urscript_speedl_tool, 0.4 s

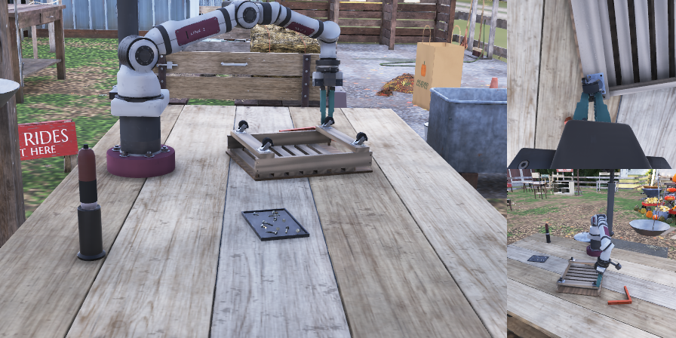R 217 395 1849, 2 99 -16, -100 1 -6, 9. Camera 475, 1 28 96, 100 -2 0

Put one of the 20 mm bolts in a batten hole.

speedl(in_tool([0.003, 0.000, -0.017, 0.00, 0.00, 0.00]), a=5)
rq_move(225)
